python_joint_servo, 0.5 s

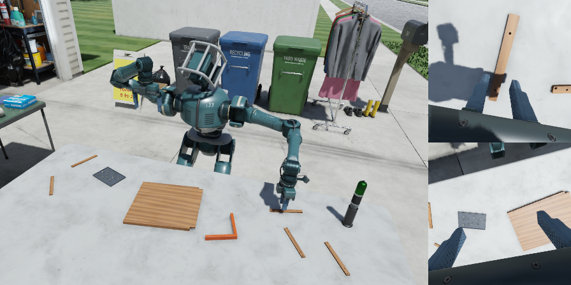R joints 132 38 -88 92 -54 115 -117, 377 -177 371, 0 0 -100, 0 100 0, 110. L joints 97 68 -105 69 -85 84 -74, 482 529 44, 0 0 -100, 96 28 0, 32. Torso joints 255. Base. Camera 1507 449 930, -83 -21 -51, -27 96 4
right.servo_j([2.299, 0.671, -1.531, 1.605, -0.937, 2.010, -2.050])
right.gripper.move(0.110)
left.servo_j([1.699, 1.185, -1.826, 1.199, -1.475, 1.462, -1.288])
left.gripper.move(0.032)
torso.move(0.255)
base.move(0.000, 0.000, 0.000)

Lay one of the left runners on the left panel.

left.servo_j([1.637, 1.180, -1.832, 1.179, -1.470, 1.395, -1.303])
